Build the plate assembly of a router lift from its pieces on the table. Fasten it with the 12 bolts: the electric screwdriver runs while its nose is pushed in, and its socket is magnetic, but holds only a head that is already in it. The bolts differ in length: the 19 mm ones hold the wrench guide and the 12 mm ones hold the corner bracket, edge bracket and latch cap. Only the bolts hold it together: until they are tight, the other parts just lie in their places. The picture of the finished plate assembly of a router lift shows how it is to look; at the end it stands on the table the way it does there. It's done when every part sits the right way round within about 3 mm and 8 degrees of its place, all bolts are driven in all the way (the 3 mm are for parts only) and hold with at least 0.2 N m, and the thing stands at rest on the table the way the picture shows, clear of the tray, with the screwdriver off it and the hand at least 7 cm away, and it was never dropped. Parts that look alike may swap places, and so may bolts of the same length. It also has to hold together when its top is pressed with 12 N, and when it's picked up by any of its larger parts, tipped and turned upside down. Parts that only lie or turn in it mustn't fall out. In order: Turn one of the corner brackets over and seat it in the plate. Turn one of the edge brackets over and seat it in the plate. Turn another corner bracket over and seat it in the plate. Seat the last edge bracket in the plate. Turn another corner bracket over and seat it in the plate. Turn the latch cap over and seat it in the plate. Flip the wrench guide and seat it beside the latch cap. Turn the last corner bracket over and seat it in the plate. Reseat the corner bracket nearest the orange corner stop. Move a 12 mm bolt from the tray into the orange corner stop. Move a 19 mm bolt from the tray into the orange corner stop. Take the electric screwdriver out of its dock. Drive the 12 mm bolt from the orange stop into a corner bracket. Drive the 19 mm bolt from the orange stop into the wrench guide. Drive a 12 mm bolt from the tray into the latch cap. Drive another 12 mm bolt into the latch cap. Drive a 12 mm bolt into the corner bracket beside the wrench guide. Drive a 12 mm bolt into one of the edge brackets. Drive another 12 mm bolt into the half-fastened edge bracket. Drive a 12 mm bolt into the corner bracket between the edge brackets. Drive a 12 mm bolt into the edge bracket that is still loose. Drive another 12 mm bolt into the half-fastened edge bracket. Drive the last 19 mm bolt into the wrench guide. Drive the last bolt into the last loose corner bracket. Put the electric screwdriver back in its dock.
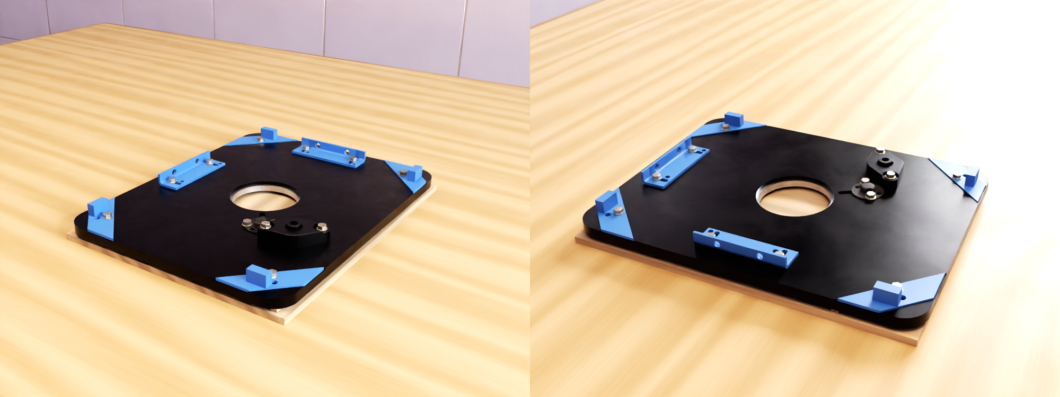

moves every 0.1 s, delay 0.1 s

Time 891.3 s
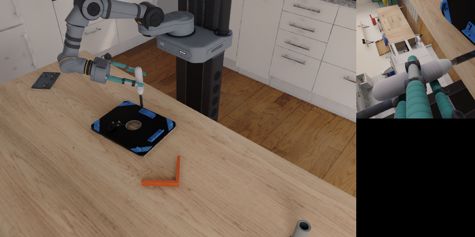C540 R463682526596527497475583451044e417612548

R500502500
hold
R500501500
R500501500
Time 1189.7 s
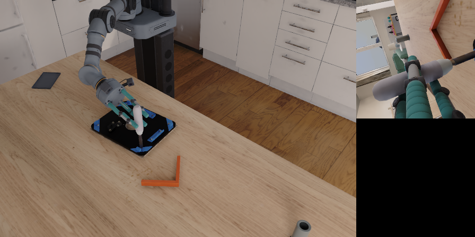C540 R468686466571526435449583478044e424633562

R501510500
hold
R500510500
R500511500
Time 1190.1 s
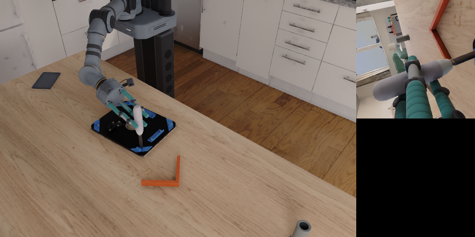C540 R468687467571526435449583478044e424634562

hold
hold
hold
R501511500
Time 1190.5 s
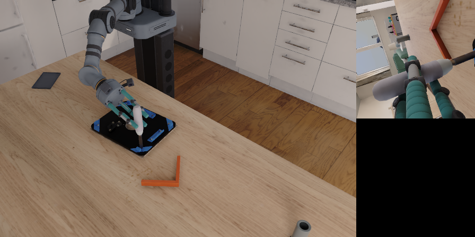C540 R468687467571526435450584478044e423634562

hold
hold
hold
hold
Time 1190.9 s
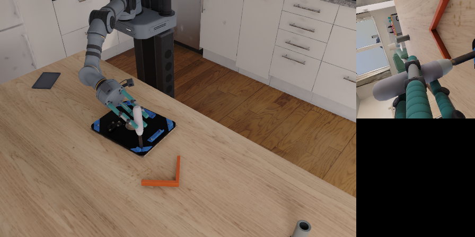C540 R468687467571526435450584478044e423634562

R501511500
hold
hold
hold
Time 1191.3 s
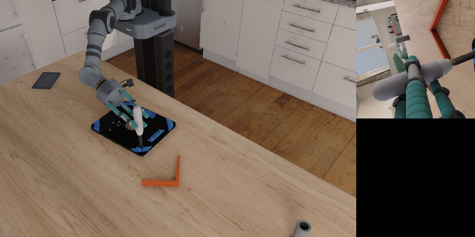C540 R468687467571526435450584478044e423634562

hold
R501511500
hold
hold
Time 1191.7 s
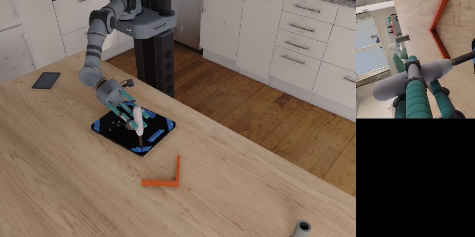C540 R468687467571526435450584478044e423634562

hold
hold
R501511500
hold
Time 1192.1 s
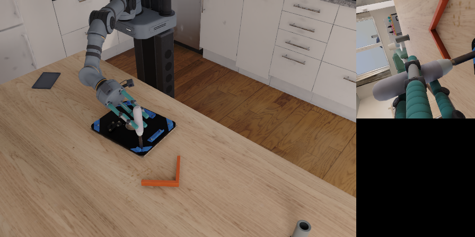C540 R468687467571526435450584478044e423634562

hold
hold
hold
hold
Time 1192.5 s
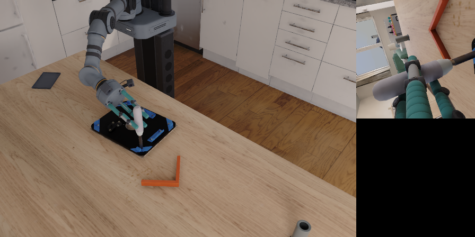C540 R468687467571526435450584478044e424634562

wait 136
R501510500
R501509500
R500505500
R500499500
R498492504501499501500
R495486511501497502500
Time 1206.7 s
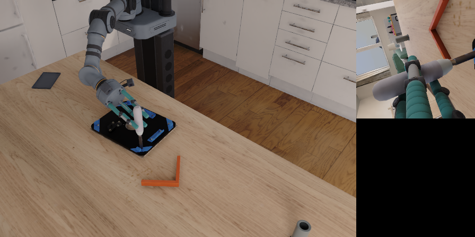C540 R469686466571527435449583478044e424632562

R488476520503495502500
R482470530504493503500
R479472535502490502500
R477474540501488502500
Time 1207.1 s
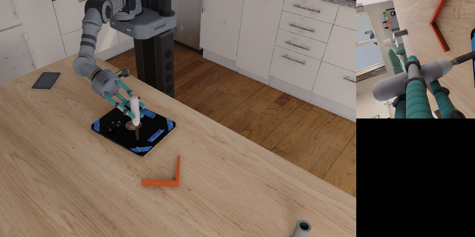C540 R464677476575531441448582477044e417618566

R475474543501487500500
R474473545500487498500
R475475542499488497500
R479479537498489497500
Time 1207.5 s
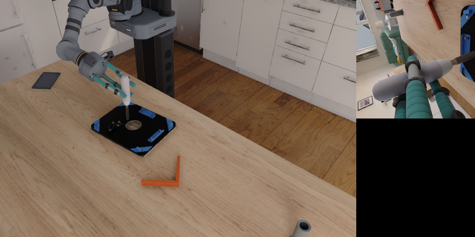C540 R454668492582532453451582470044e408609571

R485483528499491497500
R489487519499494497500
R494493510
R498497504
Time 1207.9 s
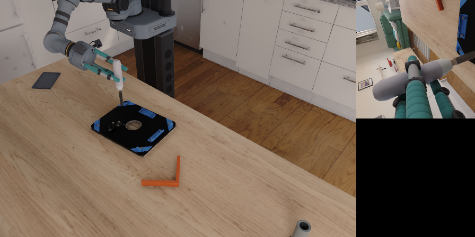C540 R447661505589528463459583463044e400605576

R500499501500499500500
hold
hold
hold
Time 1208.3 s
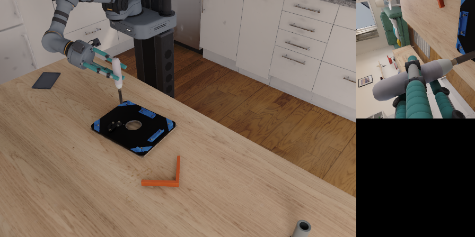C540 R447661505589528464459583463044e400605576

B500502500
B500506500
B500511500
B500518500
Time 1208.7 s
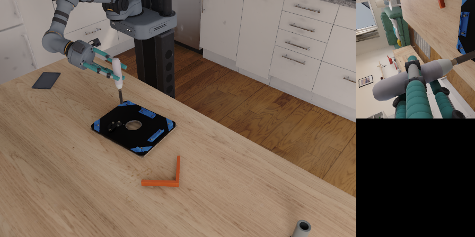C540 R448660504589528464459583463044e401605575

B500524500
B500529500
B500535500
B499540500
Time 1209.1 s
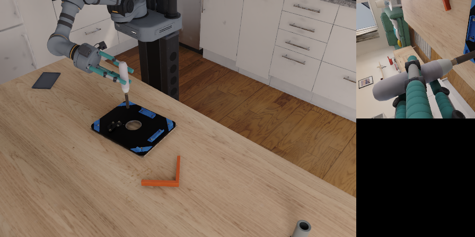C540 R457660495589527464459583463044e410605566

B499545500
B500549501
B500554501
B500558500
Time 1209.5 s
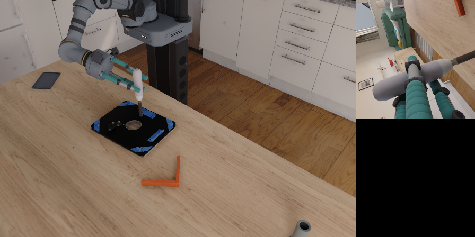C540 R473661481589528464459583463044e426605552

B499562500
B499565500
B500567500
B500570500
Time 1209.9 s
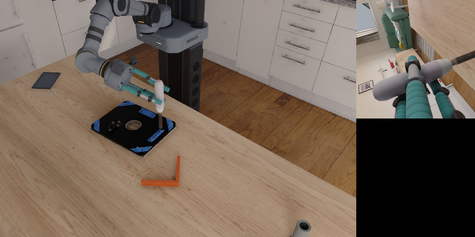C540 R493660463589528464459583463044e446605533

B499571500
B499573501
B500573501
B500575500
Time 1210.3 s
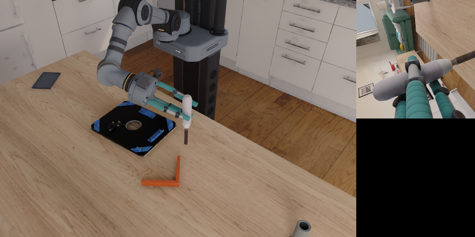C540 R517660441589528464459583463044e470605512

B499574500
B499575500
B500573500
B500571500
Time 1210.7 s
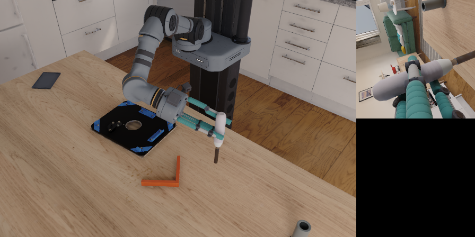C540 R541661420589528464459583463044e493605491

B499570501
B499567501
B500565500
B500562500
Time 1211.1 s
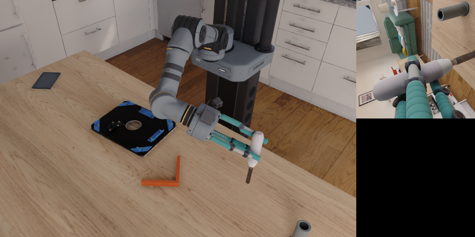C540 R563661400589528464459583463044e515605471

B500558500
B500553500
B500550500
B500545500
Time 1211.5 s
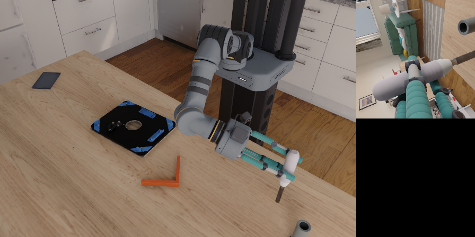C540 R580661384589528464459583463044e533605455

B500539500
B500534500
B499529501
B499524501
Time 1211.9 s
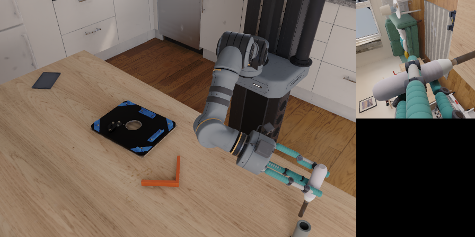C540 R591661374589528464459583463044e544605445

B501518500
B501512500
B499506500
hold
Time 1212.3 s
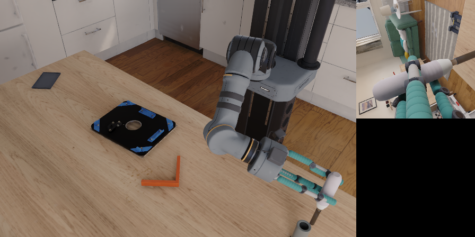C540 R596661370589528464459583463044e548605441

hold
hold
hold
hold
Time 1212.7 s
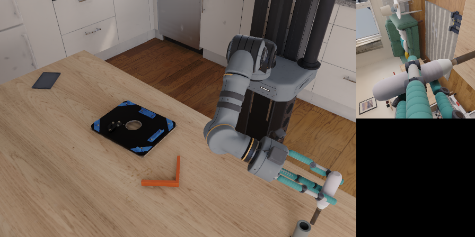C540 R595661370589528464459583463044e548605441

hold
hold
hold
hold
hold
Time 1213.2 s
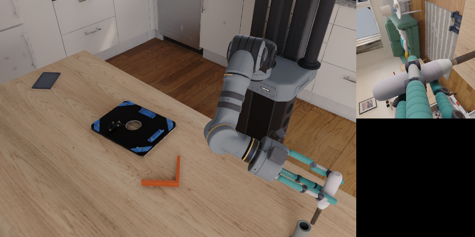C540 R596661370589528464459583463044e548605441

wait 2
R499501501
R497504502
R495506503
R494506504
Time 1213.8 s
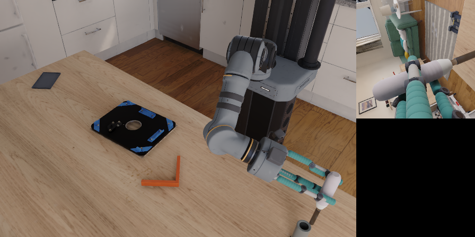C540 R595662371589528464459583463044e547606441

R495505504
R496505503
R497504502
hold
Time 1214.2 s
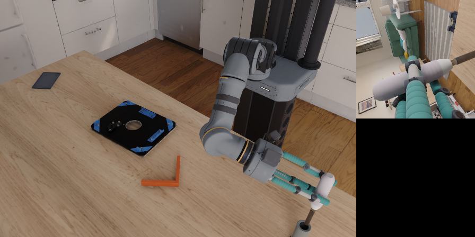C540 R593665372589527464459583463044e546607441

hold
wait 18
R500500500
R500504500
R501509501
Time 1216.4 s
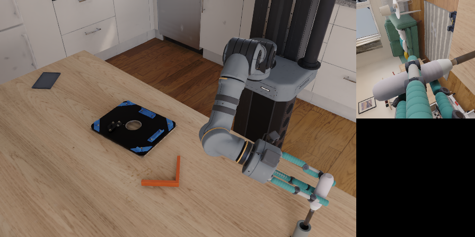C540 R593665372589528464459583463044e546608440

R500517501499501499500
R500525501
R499530502
R499531501
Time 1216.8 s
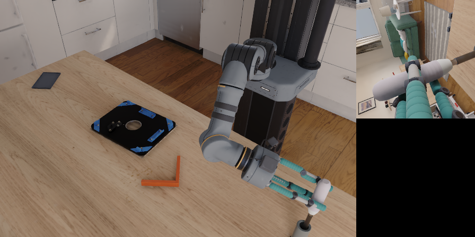C540 R593672372589526463460583462044e545612439

R499527501
R500521501
R500514500
R500508500
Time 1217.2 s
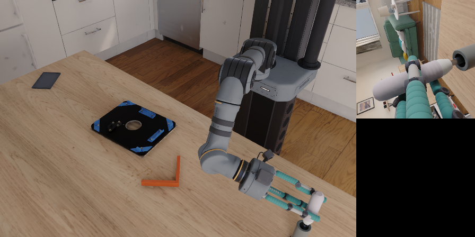C540 R593685373589526464460583462044e543622436

hold
hold
hold
hold
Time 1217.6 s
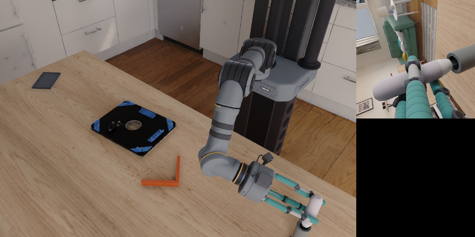C540 R593686372589527463460583462044e543622436

R500500500
hold
R500501500
R500503500
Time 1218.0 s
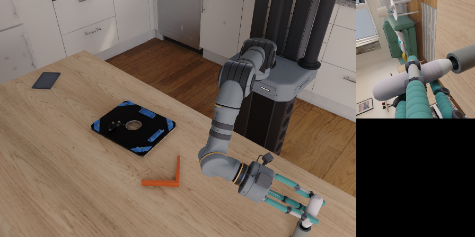C540 R593686372589527463460583462044e543622436

R500504500
R500504500
R499503500
R499503500
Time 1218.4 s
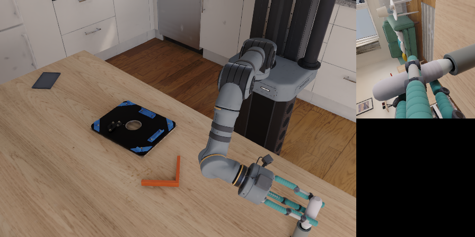C540 R593688372589527463460583462044e543624435

R500503500
R500504500
R500504500
R501504500500500500500
